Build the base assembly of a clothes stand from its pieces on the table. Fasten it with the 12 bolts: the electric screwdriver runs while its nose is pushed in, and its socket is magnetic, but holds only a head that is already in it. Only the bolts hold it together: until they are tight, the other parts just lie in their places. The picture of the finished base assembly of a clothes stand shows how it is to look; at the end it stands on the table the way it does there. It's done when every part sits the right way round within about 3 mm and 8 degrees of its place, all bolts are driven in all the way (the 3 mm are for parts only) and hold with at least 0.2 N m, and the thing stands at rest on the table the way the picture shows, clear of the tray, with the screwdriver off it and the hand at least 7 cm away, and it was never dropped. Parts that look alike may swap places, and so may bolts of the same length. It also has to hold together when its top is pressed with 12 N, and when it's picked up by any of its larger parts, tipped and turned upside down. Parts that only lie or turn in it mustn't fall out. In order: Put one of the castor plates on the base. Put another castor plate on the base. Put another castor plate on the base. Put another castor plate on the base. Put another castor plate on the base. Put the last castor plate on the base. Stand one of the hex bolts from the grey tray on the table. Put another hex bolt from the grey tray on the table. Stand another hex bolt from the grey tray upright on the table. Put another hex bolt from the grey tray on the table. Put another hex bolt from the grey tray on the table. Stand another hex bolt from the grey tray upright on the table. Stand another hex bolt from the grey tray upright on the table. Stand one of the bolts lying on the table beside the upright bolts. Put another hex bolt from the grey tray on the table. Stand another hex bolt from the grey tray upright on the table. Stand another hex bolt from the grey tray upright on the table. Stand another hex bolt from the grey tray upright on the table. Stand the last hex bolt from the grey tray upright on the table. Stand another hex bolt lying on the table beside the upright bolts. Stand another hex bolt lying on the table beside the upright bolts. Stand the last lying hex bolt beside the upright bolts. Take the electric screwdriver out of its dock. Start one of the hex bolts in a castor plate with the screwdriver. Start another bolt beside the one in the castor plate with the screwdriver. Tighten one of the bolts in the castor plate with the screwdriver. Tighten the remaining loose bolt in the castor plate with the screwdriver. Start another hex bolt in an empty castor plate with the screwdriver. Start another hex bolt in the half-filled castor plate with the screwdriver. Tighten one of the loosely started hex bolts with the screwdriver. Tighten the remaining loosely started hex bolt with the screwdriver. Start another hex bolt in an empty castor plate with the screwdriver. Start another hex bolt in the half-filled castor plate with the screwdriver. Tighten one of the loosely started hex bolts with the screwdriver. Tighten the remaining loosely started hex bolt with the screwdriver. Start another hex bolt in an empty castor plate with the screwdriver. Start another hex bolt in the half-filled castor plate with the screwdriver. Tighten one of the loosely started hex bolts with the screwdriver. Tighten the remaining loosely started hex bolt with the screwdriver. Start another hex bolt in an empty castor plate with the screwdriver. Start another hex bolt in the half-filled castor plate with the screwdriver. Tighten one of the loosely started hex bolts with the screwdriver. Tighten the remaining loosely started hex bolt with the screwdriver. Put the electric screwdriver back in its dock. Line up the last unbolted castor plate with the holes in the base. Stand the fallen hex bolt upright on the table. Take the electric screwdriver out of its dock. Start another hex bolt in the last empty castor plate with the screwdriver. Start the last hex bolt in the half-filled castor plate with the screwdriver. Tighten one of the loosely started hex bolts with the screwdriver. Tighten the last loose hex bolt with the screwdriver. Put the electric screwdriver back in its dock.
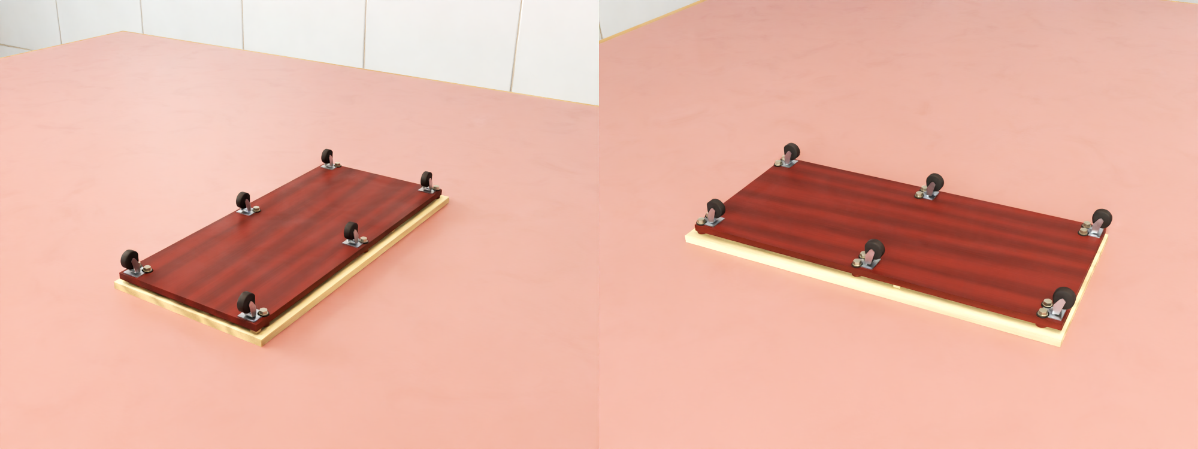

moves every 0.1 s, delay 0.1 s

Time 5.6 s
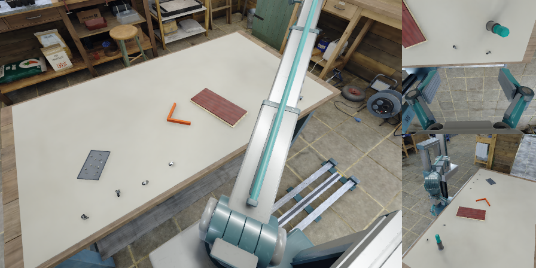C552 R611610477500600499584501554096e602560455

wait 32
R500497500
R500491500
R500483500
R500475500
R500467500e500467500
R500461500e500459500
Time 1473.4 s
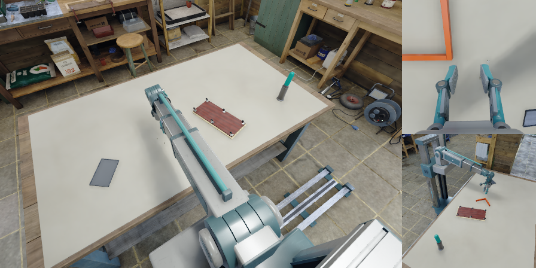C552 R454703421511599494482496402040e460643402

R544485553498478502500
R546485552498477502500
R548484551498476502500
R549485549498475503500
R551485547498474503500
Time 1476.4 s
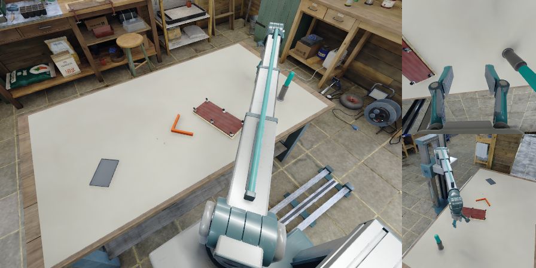C552 R593669497500600497590501544056e586613475

R570488505501478500500
R567489505501480500500
R562490503501483500500
R555492501501485500500
R546496500500488500500
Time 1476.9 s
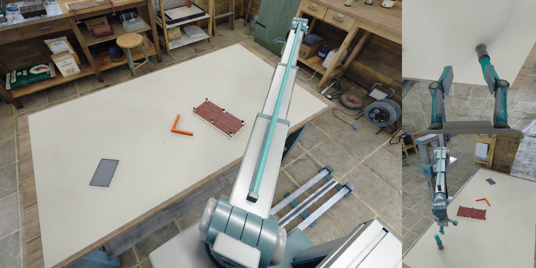C552 R620664499500600499573501568056e610609477

R534502499500491500500
R521507499
R511507499
hold
hold
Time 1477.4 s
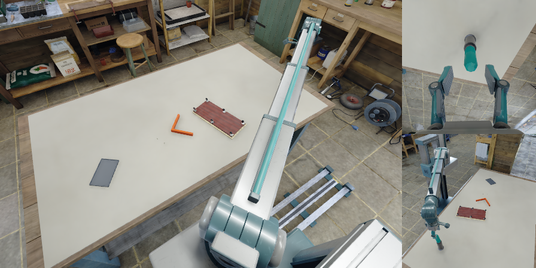C552 R633665499499600499565501576056e622609477

hold
hold
hold
hold
hold
R500500500500499500500
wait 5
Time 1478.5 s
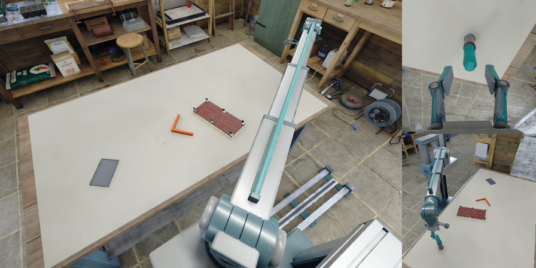C552 R633665499500600499564501577056e623610477

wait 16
R500502500500498500500
R500506501500489500500
R500512501500479500500
R500521501500474500500
R500529500500476500500
R501537500500484500500
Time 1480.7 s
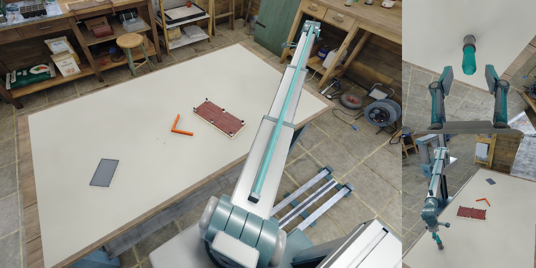C552 R634669499500600499547501588056e623612477

R501541501
R501542501
R500539501
R500534500
R500528500
